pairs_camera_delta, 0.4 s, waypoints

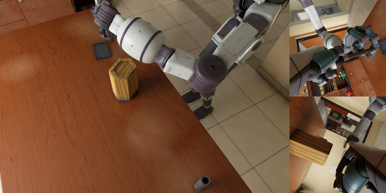R -210 -308 1115, -38 84 -39, 91 28 -30, 0, tips 24 50 133, 28 66 135, 9 56 79. L -269 -406 1024, -83 -13 55, -47 70 -54, 0, tips 85 -117 97, 32 -42 86, 7 -41 72. Base. Camera 1008, 1 -55 -83

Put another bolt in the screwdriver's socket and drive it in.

R: position x=-1 y=+1 z=-1 rotation rx=-0.1 ry=-4.2 rz=-6.3 thumb thumb_x=+0 thumb_y=+4 thumb_z=-2 index index_x=+0 index_y=-4 index_z=-2 middle middle_x=+0 middle_y=+0 middle_z=+0 | L: position x=+0 y=+0 z=+0 rotation rx=-0.1 ry=+0.1 rz=-0.1 thumb thumb_x=-2 thumb_y=-1 thumb_z=+1 index index_x=+0 index_y=-1 index_z=-6 middle middle_x=+0 middle_y=-4 middle_z=-2 | base forward=+0 left=+0 turn_left=+0.0
